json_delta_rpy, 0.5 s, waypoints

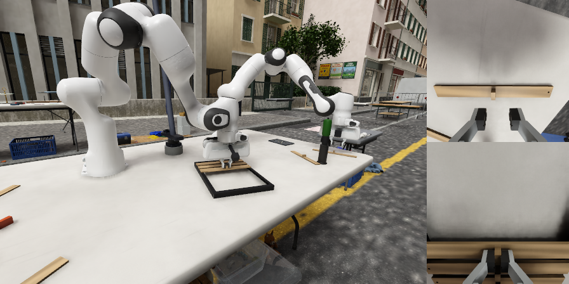R 391 45 39, 0 0 -100, -37 -93 0, 7. L 553 762 63, 0 -1 -100, 97 24 0, 30. Camera 1008 -523 355, -76 61 -25, 62 78 2

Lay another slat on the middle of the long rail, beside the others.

{"right": {"position": {"x": 0.0, "y": -1.0, "z": -1.0}, "rotation": {"roll": 0.0, "pitch": -0.1, "yaw": 0.0}, "grip": 0.00}, "left": {"position": {"x": -6.2, "y": -6.0, "z": -44.3}}}
